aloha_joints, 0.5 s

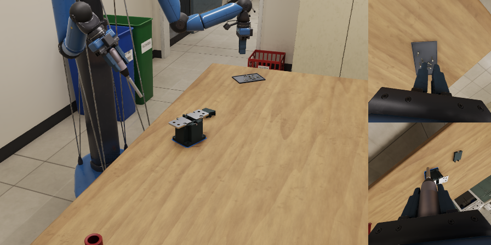R joints 16 -8 141 30 -109 -2, 411 -199 277, 42 36 -83, -12 93 34, 36. L joints 50 17 93 0 -109 0, 366 568 149, 0 1 -100, -77 64 0, 14. Torso joints 736. Base. Camera 1548 -966 737, -64 61 -46, 69 72 -2
[0.880, 0.290, 1.616, -0.004, -1.906, -0.002, 0.14, 0.277, -0.140, 2.453, 0.519, -1.903, -0.042, 0.38, 0.736, 0.000, 0.000, 0.000]

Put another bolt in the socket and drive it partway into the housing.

[0.879, 0.288, 1.621, -0.005, -1.907, -0.001, 0.14, 0.282, -0.139, 2.453, 0.524, -1.906, -0.044, 0.28, 0.736, -0.018, 0.054, -0.064]
